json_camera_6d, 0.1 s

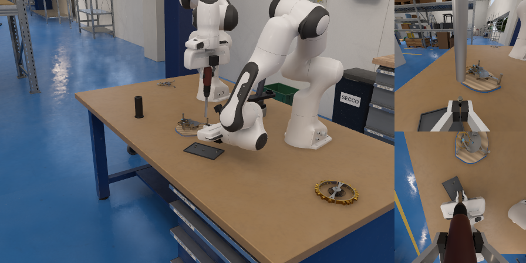R 41 -228 1486, -1 92 39, 83 -22 52, 35. L 45 -19 1569, -69 -20 70, 72 -26 64, 2. Camera 713, 2 -92 -40
{"right": {"position": [0.041, -0.228, 1.486], "rotation": [-0.559, -0.330, 0.761, 0.829, -0.216, 0.515], "gripper": 0.035}, "left": {"position": [0.045, -0.019, 1.569], "rotation": [-0.052, -0.943, -0.329, 0.723, -0.263, 0.639], "gripper": 0.002}}

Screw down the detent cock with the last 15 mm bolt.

{"right": {"position": [0.040, -0.226, 1.488], "rotation": [-0.559, -0.324, 0.764, 0.829, -0.216, 0.515], "gripper": 0.000}, "left": {"position": [0.046, -0.019, 1.569], "rotation": [-0.052, -0.943, -0.329, 0.722, -0.263, 0.639], "gripper": 0.000}}
